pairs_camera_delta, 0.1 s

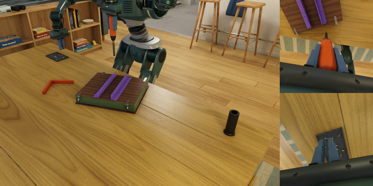R -530 -308 1593, 0 85 52, -72 36 -59, 10. L -142 -340 1213, 0 85 53, -71 -37 60, 30. Base. Camera 661, 0 -85 -52

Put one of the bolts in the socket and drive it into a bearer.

R: position x=-24 y=+1 z=+21 rotation rx=-0.1 ry=+16.2 rz=+10.0 grip=+3 | L: position x=-44 y=-20 z=+19 rotation rx=+0.0 ry=+8.4 rz=+5.5 grip=-29 | base forward=+0 left=+0 turn_left=+0.0
